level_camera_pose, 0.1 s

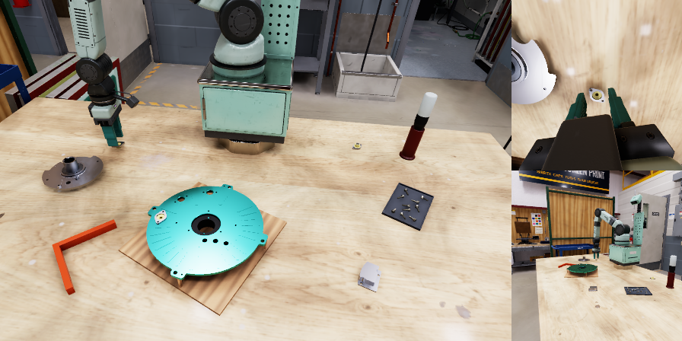R -418 564 851, 0 100 0, -3 0 100, 40. Camera 600, 2 62 78, 100 -3 0
R395641463500600500497500600040

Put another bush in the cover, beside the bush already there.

R395644463501600500497500600040
